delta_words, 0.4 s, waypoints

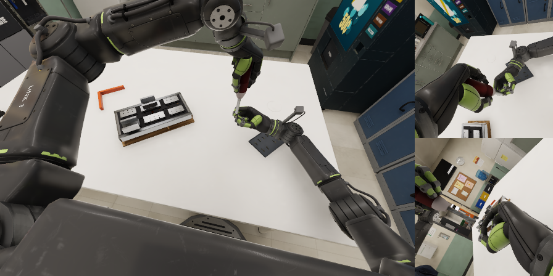R 93 420 366, -91 -19 -38, -39 0 92, 0, tips 18 41 106, 19 54 107, 7 45 63, -10 43 56, -22 42 51. L 97 283 372, -5 100 -3, -74 -6 -67, 27, tips 16 -26 124, 24 -68 125, 6 -67 124, -10 -43 56, -22 -42 51. Base. Head 12 56. Camera 565, 0 83 56, 100 0 0

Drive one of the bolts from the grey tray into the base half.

R left 1 tipaway 0t500503499i500495497m500500500r499500501l501499501 L down 2 tipleft 1 close 15t500487497i500504499m500505498r500501500l500500500 B500500500
